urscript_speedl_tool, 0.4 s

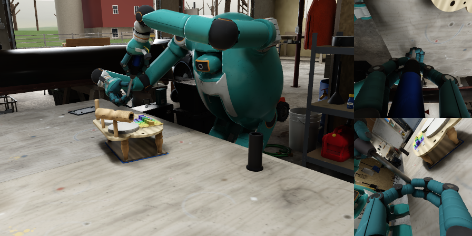R -206 262 1284, 65 30 -70, -63 73 -27, 0, tips 0 -6 128, 12 5 130, -12 4 130. L -176 151 1242, -30 87 39, -84 -4 -55, 17, tips 0 18 145, 12 -18 146, -12 -15 147. Base. Camera 383, -1 26 96, 100 3 0

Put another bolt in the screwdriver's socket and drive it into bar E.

speedl(in_tool([0.000, 0.000, 0.000, 0.00, 0.00, 0.00]), a=5) # right
rq_move(255) # right
set_thumb([0.000, 0.000, 0.000]) # right
set_index([0.000, 0.000, 0.000]) # right
set_middle([0.000, 0.000, 0.000]) # right
speedl(in_tool([-0.006, -0.002, 0.000, 0.00, 0.00, -0.01]), a=5) # left
rq_move(251) # left
set_thumb([0.000, 0.000, 0.000]) # left
set_index([0.000, 0.000, 0.000]) # left
set_middle([0.000, 0.000, 0.000]) # left
set_base([0.000, 0.000, 0.000])
